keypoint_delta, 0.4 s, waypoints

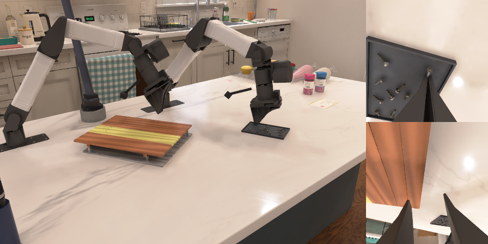R -97 372 1057, 51 83 -23, 11 20 97, 40. L 256 431 1062, 15 99 -7, 42 0 91, 2. Camera 1209, -1 37 93, 100 3 0

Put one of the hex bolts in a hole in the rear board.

R515501489577448536542465530 L489487502478503487483500495
